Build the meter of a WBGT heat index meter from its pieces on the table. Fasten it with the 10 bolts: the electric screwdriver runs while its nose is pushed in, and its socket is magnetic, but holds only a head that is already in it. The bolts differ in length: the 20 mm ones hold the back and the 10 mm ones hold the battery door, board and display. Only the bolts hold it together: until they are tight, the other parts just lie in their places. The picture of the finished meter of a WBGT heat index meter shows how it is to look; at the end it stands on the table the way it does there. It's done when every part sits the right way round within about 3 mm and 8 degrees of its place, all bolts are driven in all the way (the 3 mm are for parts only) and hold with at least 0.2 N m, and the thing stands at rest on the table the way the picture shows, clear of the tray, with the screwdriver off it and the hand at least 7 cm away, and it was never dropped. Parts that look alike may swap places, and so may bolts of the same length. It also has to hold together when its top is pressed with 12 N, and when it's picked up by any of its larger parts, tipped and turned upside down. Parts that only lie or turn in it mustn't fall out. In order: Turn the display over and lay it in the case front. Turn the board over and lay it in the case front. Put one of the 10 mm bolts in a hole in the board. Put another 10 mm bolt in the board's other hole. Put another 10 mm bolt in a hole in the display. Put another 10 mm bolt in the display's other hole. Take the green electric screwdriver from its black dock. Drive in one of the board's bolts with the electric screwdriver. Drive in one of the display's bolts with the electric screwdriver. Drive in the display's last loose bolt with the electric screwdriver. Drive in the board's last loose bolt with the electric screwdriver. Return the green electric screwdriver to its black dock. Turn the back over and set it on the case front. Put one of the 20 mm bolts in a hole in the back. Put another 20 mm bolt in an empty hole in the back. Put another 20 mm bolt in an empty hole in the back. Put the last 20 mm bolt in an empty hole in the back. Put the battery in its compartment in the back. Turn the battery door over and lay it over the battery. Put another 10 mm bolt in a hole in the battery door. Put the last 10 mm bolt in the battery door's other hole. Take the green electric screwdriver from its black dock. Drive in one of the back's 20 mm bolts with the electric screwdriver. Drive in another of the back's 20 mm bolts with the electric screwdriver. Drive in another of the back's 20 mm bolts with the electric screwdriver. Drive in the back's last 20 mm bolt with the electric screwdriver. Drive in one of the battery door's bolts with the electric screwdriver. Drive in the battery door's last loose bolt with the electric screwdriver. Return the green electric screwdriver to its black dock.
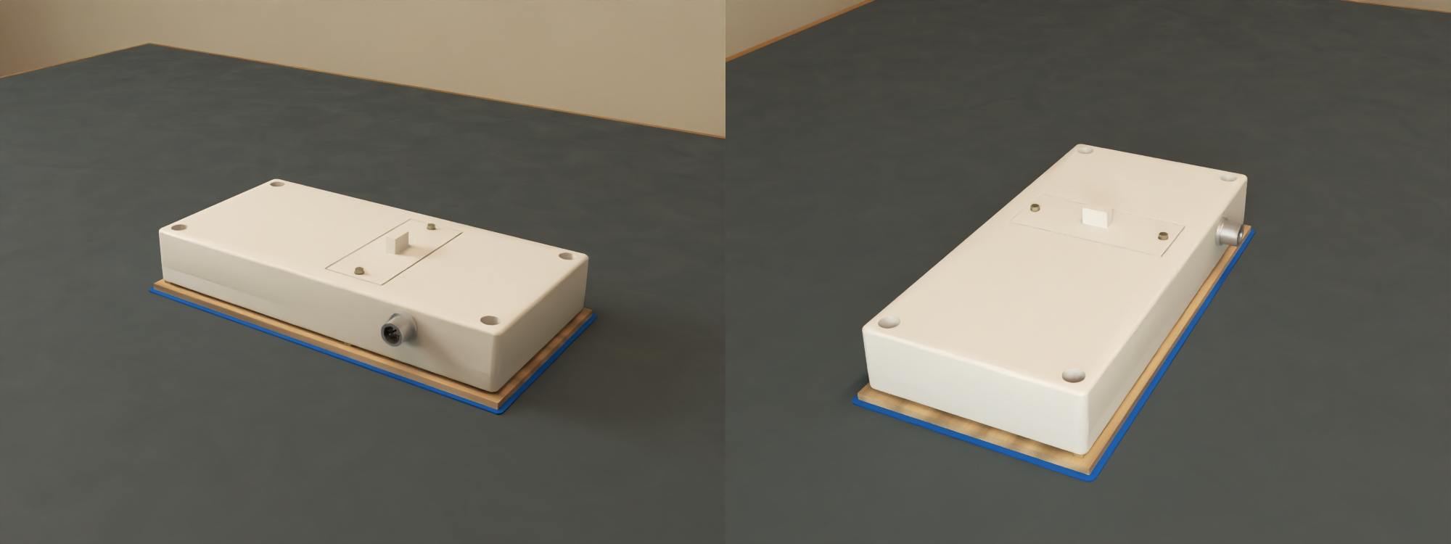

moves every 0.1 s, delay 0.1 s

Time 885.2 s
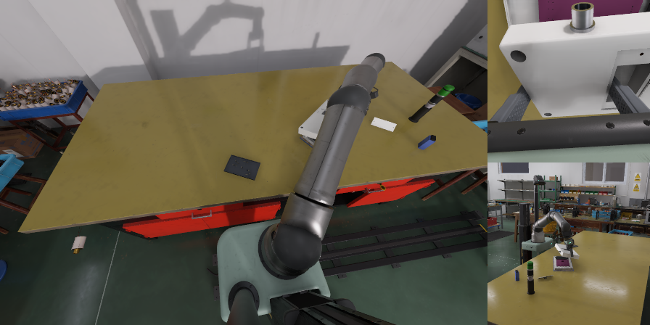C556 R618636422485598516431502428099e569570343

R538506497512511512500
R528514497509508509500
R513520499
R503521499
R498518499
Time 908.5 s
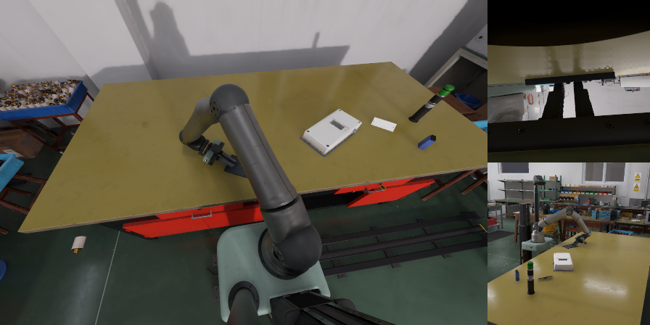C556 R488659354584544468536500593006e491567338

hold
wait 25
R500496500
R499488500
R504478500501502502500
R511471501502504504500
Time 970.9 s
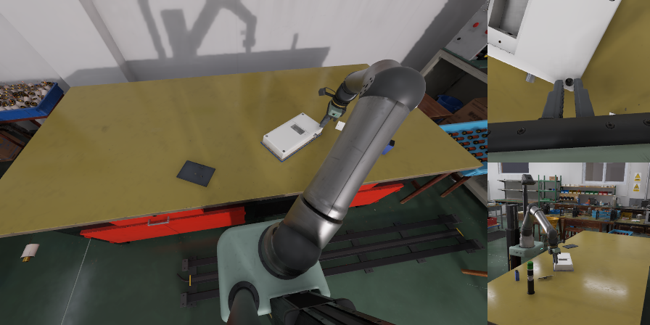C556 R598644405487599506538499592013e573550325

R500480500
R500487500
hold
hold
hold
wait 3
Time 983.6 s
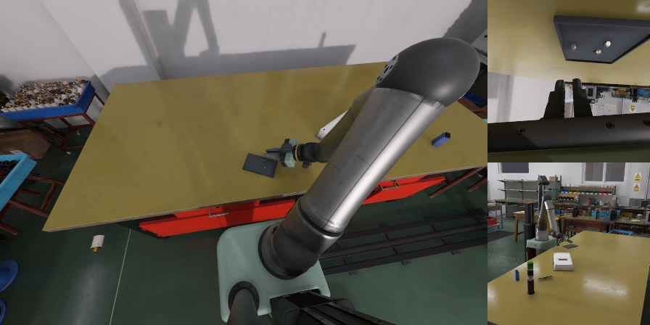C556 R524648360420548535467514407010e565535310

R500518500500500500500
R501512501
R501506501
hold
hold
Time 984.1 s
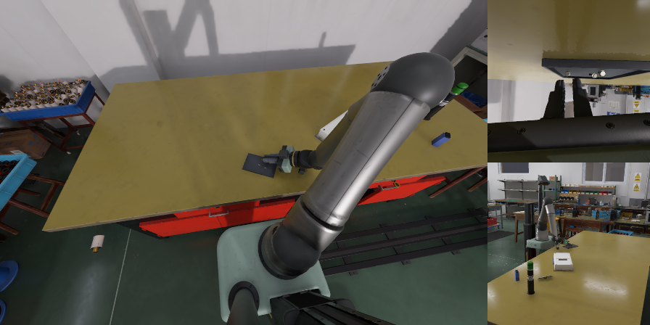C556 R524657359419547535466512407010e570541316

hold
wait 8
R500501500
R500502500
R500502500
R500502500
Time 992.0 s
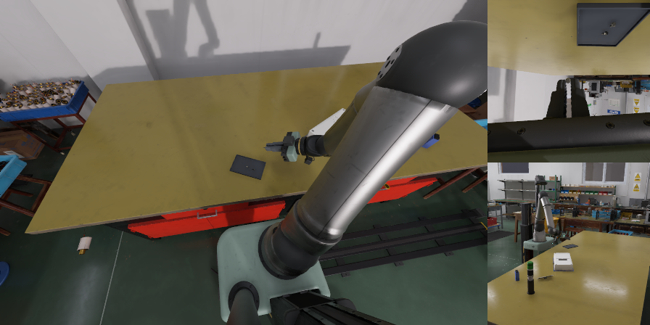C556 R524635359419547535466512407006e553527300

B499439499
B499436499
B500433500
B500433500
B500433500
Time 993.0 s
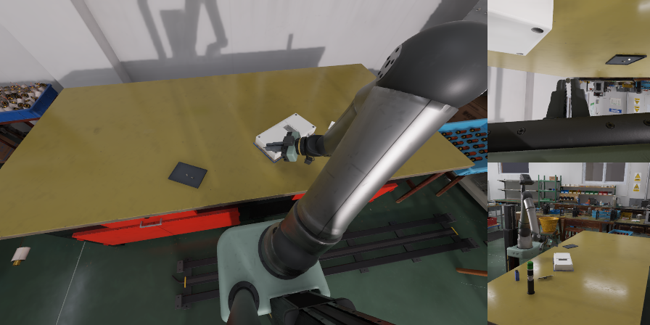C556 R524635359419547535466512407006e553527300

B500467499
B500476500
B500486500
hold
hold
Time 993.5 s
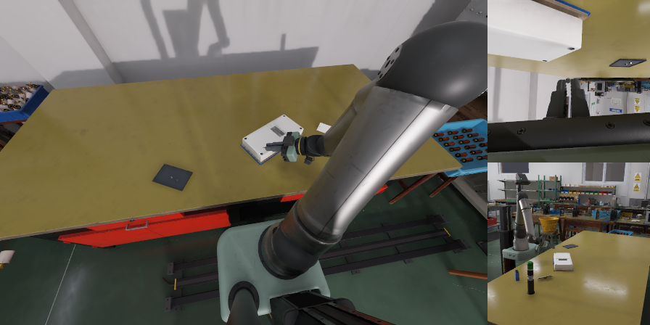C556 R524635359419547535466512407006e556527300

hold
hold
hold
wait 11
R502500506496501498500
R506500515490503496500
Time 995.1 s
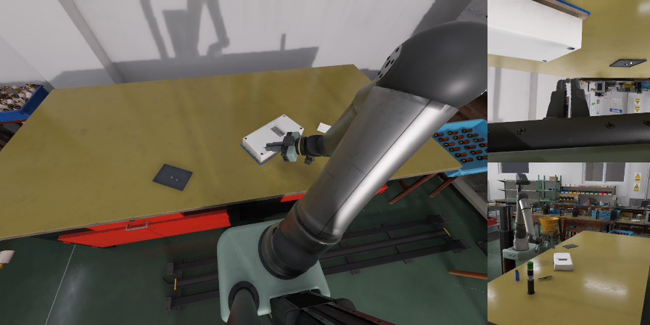C556 R524635359419547535466512407006e556527300

R511499525484506493500
R515499534479510489500
R518499539476512487500
R519498542476514486500
R520498543476516485500
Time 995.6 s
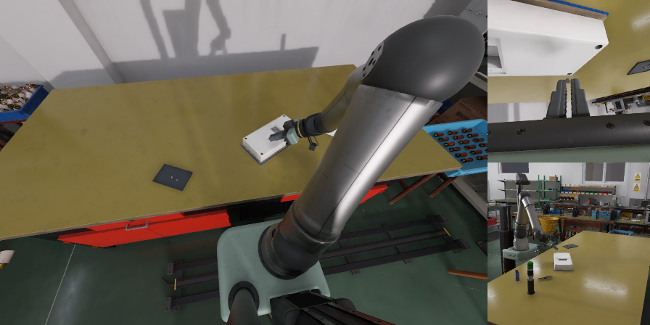C556 R531635374432569526454488412006e550527303

R519498543477517485500
R519498544479517484500
R519498543480518483500
R519498542481519482500
R520498542483520481500
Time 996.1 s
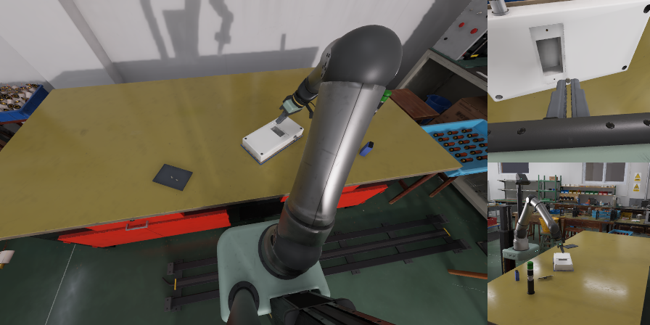C556 R542633400465594506421474444006e540537323

R519497542484520480500
R519496542485520480500
R517503537488518482500
R515513529491515484500
R510520518495509490500
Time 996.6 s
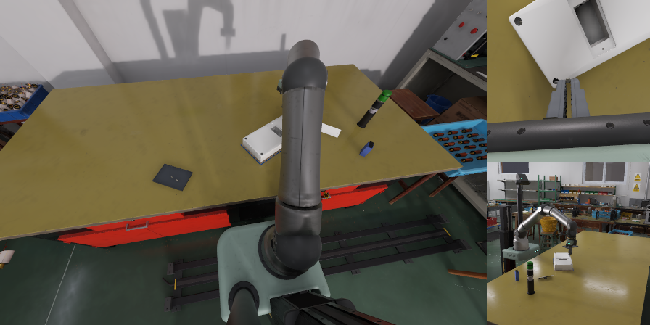C556 R551631420496599488403493478006e533555342

R504524507498503496500
R502520500
R500515499
R500510499
hold
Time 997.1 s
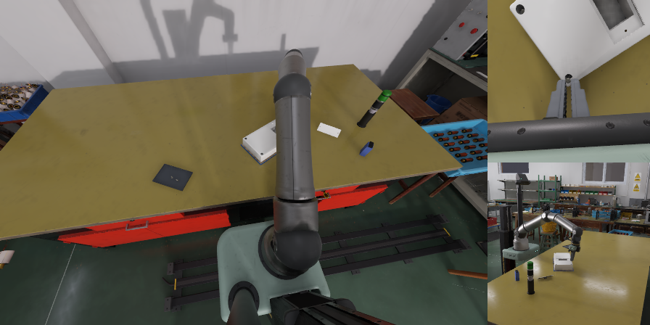C556 R554642425504598483401502486006e532566349

hold
hold
hold
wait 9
R500502500
R501505501
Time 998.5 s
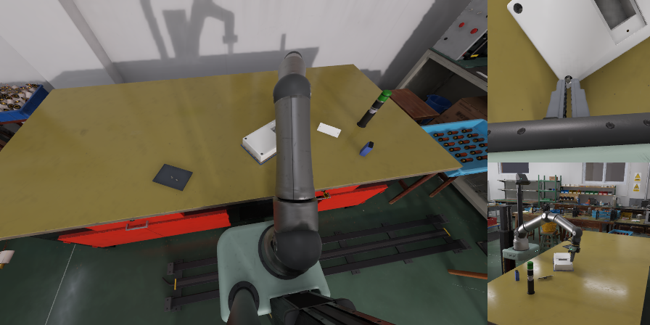C556 R554643425504598483401502486006e532566349

R501508501
R501508501
R500506501
hold
R500501500
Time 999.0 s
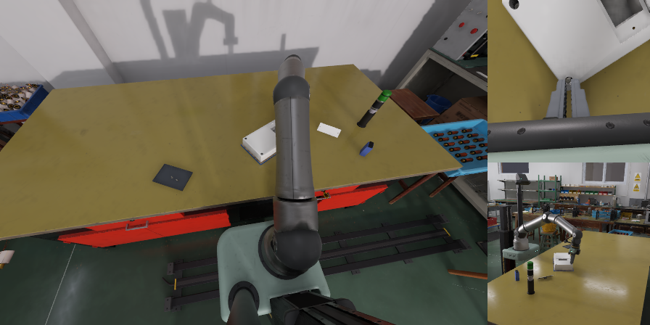C556 R554646425504598483401502486006e532568350

hold
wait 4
R500502500
R500503500
R500504500
R499504499
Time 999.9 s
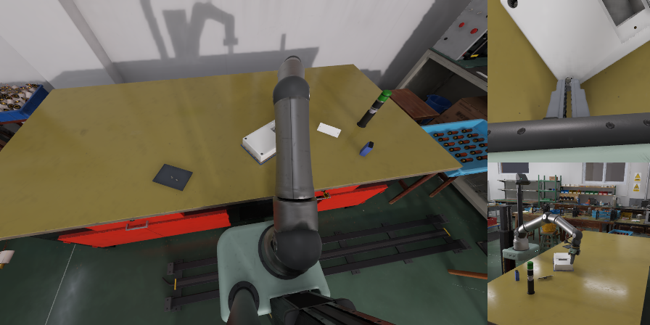C556 R554647425504598483401502486006e532568350

R499504499
R500503500
R500504500
hold
hold
hold
hold
R500503500
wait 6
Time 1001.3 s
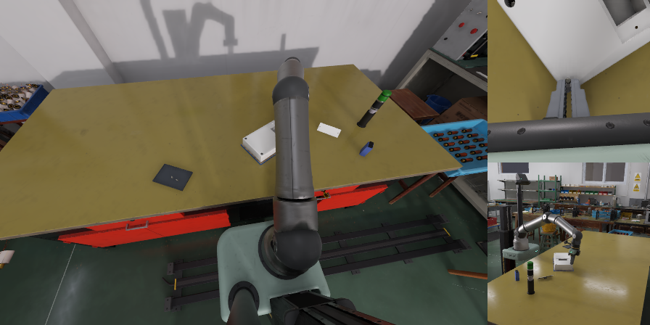C556 R554648425504599483401502486006e532568350

Re495503502
hold
hold
R500503499
R500502499
hold
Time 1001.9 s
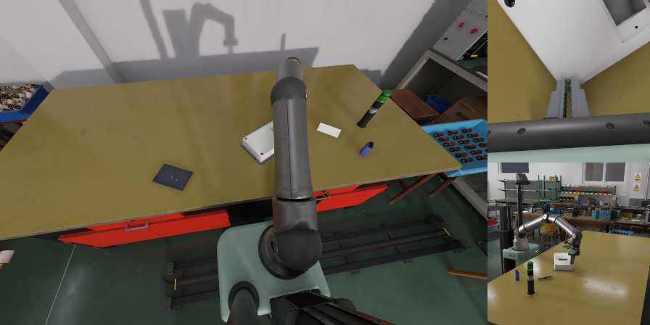C556 R554648425504599484401502486006e530569350

R500502499499500500514
R500502499499500500507
hold
hold
R500501499500500500500
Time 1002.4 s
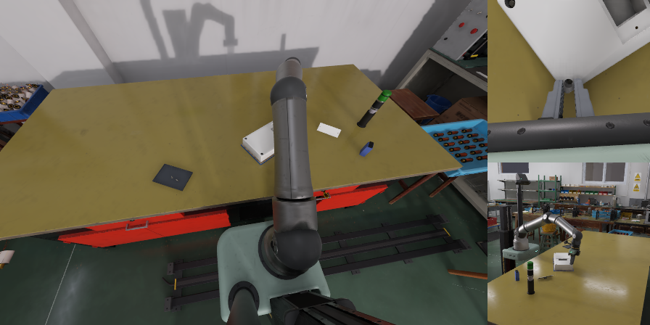C556 R554648425504598483401502486013e530569350

R500498500
R500494500
R500488500
R500484500
R500481501
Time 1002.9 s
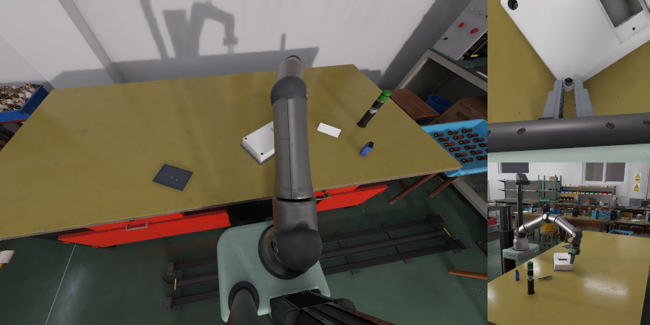C556 R554645425504598483401502486013e530568350

R500481501
R500488501
R500496500
hold
hold
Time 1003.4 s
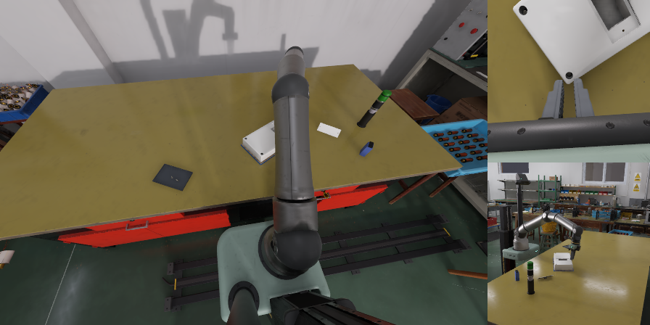C556 R554638425504598483401502486013e531566349

hold
hold
hold
hold
hold
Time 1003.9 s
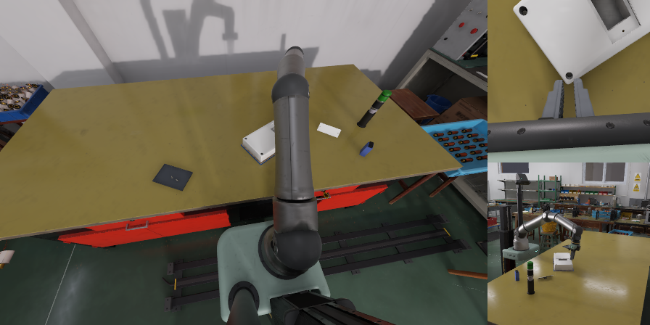C556 R554638425504598483401502486013e531566349

hold
hold
hold
hold
hold
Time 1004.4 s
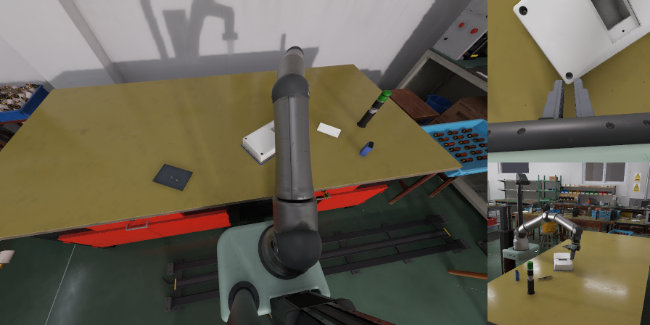C556 R554638425504598483401502486013e531566349

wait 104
R500500500500500500539
R506500496499498499500
R516501490497495496500
R529502484496491493500
R539503478494487492500
R545502474492486491500
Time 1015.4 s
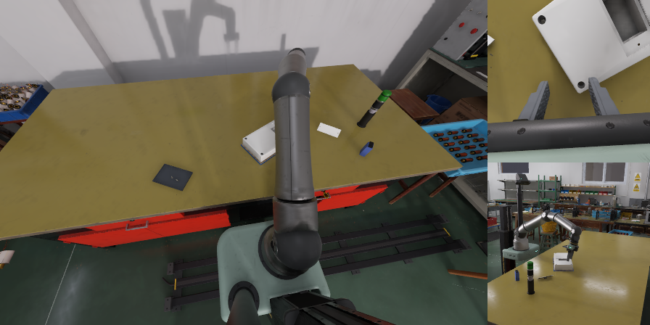C556 R563639420513597479403508475052e531563347

R548502472490486490500
R547503471490486490500
R547503472489486490500
R546502473489486491500
R546502473488487491500
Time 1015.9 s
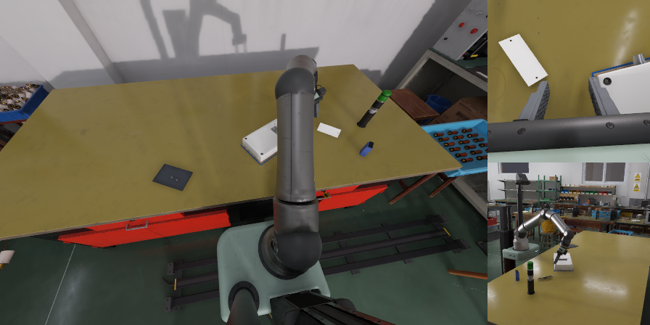C556 R586640406534589470414516451052e532561346

R546502472487487491500
R546503473487487492500
R546502473486488492500
R545502473486489492500
R544502474485490492500
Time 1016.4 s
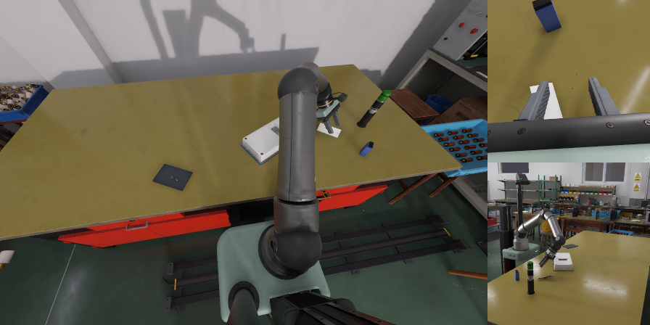C556 R614641390558571460434512426052e534562347

R544502473485490493500e508508505
R539506477488492494500
R531512482492495496500
R522517487495497497500
R516518490
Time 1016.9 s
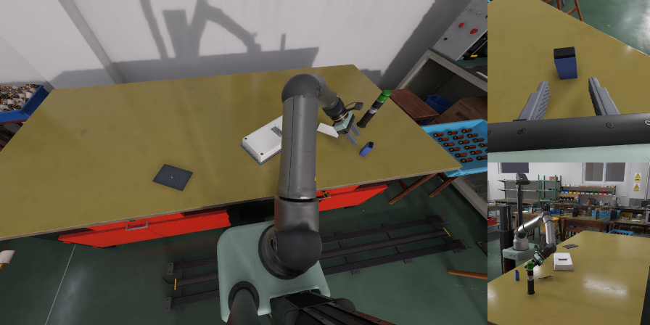C556 R634645378570556455445501416052e538567349

R509514494
R504507498500500500500
hold
R500500500
hold
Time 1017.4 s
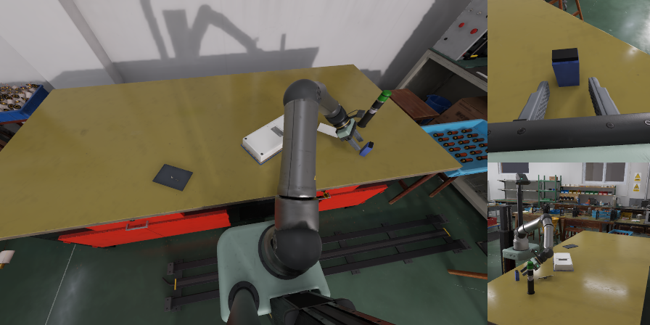C556 R639650375571554455446501416052e540571351

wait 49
R503502498
R507505496
R510507495
R510507495
R508506495
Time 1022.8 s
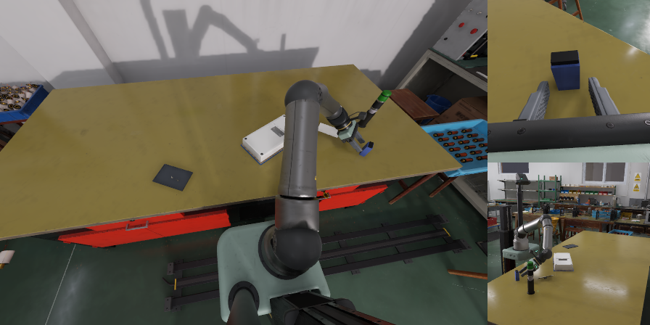C556 R641652374571554455446501416052e542572351

R507504496499500500500
R504502498
hold
R500500500
R500500500500500500460
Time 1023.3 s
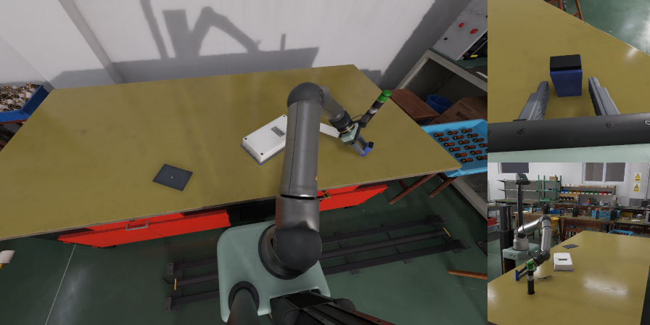C556 R644654372571554455446500416052e544574352

R500500500500500500460
R500500500500500500460
R500500500500500500490
R500500500500500500490
R500500500500500500490
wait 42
R500496500
R500487500
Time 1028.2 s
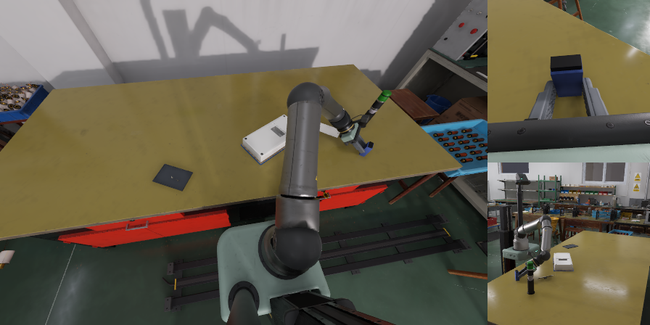C556 R644654372571554455446500416035e544574352

R495478501502500502500
R484472504506500505500
R471474507510501508500
R459483509513501511500e493459473
R452492511516501514500
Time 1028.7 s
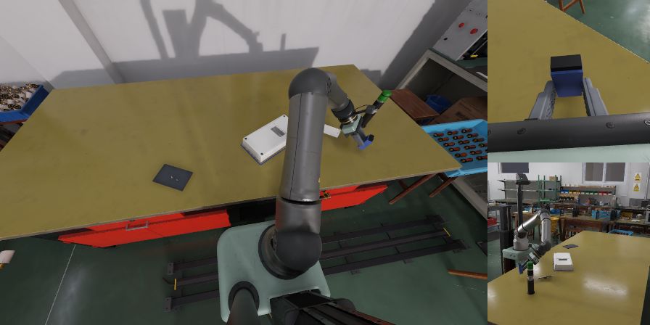C556 R635642374565565461446505416035e541561345

R449495512517502515500
R449497513517502516500
R450496514517502516500
R450494514517502516500
R449494513516502516500
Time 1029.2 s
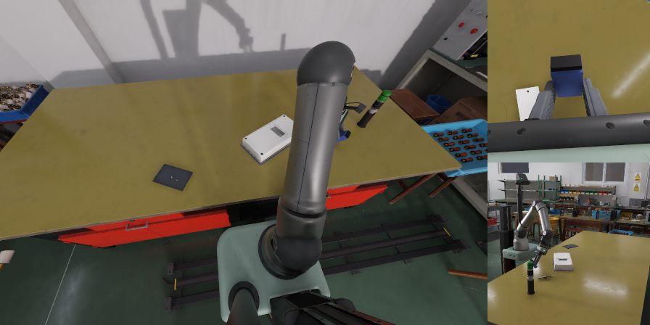C556 R608639381543589485441515421035e538542329

R449494512516502516500
R448494514516503517500
R447493514516503517500
R447493513515502517500
R448493513515502517500
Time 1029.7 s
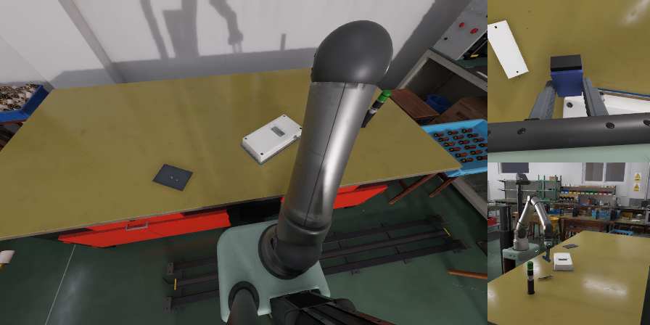C556 R579636388514598512432518429035e538531314

R449493514515502518500
R449492514515502518500
R449491514515502518500
R453495513514502517500
R461504510512502514500
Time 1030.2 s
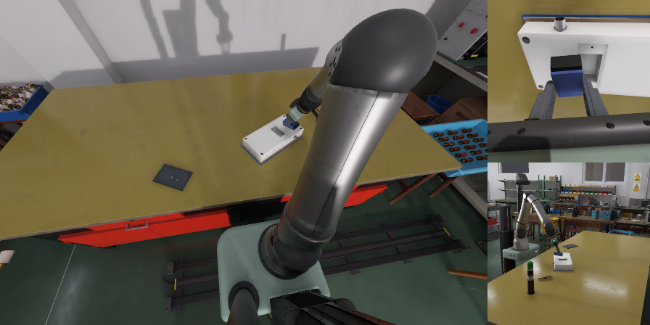C556 R551632395483591539424514436035e540526304

R472513507508501510500
R487520502504501505500
R498521499
R501518499
R501512500
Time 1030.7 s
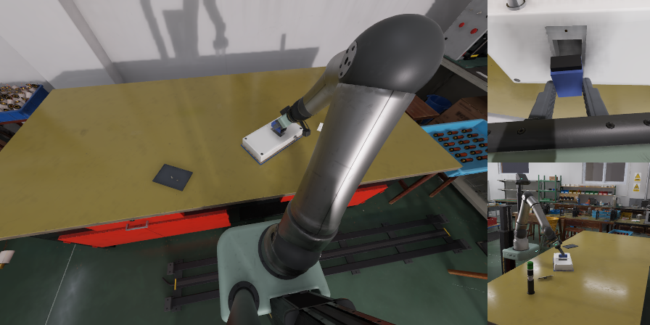C556 R541640397474584548422511439035e545527306

hold
hold
hold
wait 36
R500502500
R500504500
